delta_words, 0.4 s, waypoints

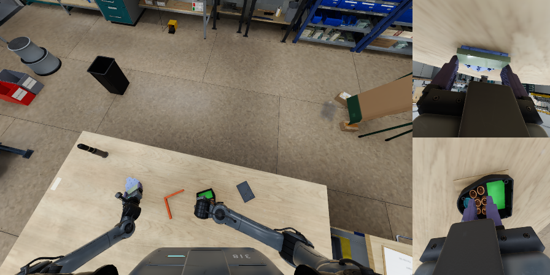R -15 887 -71, -1 100 1, -29 -1 96, 21. L -468 941 11, -43 72 54, -79 0 -62, 84. Base. Head 0 69. Camera 969, 0 93 36, 100 0 0

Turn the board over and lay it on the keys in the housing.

R left 1 up 1 away 1 tipaway 1 tipleft 1 L right 2 up 68 tipright 1 close 14 B500500500
